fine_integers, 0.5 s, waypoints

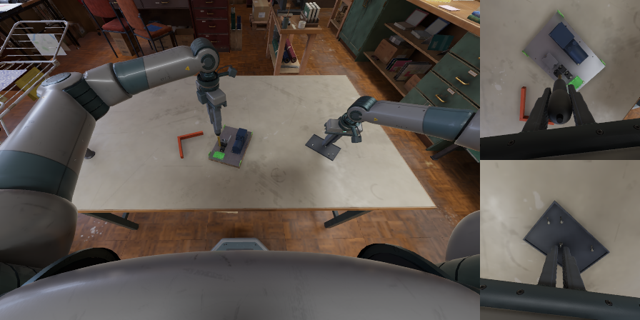R 630 -438 19, 21 -2 -98, 14 99 1, 10. L 620 94 167, 0 0 -100, -82 -57 0, 34. Base. Head -1 56. Camera 125 -2 641, 55 0 -84, -1 -100 0
62968,-43810,1880,2114,29202,-126,1029,62023,9407,16668,-27788,14574,23,3429,0,0,0,-94,9860

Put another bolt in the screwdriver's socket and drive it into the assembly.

62957,-43839,1691,2106,29204,-126,970,62025,9421,16783,-27778,14579,3,2438,8,14,0,-114,9860
